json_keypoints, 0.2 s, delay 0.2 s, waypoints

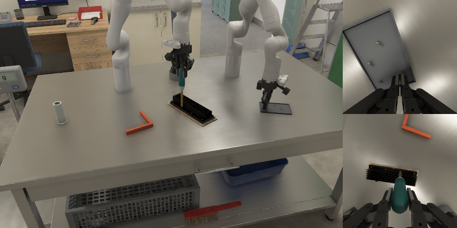R 378 -67 213, 1 1 -100, -83 -56 -1, 31. L 471 337 28, 0 0 -100, 73 -68 0, 2. Camera 1579 -364 778, -82 17 -54, 21 98 -2
{"right": {"points": [376.5, -67.3, 332.7, 399.0, -52.4, 213.1, 357.2, -80.9, 212.4]}, "left": {"points": [471.1, 337.2, 148.0, 479.5, 329.5, 28.1, 463.2, 344.7, 28.0]}}

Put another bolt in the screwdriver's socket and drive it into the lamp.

{"right": {"points": [376.0, -67.2, 332.8, 386.2, -61.1, 213.0, 369.7, -72.4, 212.7]}, "left": {"points": [471.1, 337.2, 150.0, 479.0, 329.8, 30.0, 463.6, 344.4, 30.0]}}
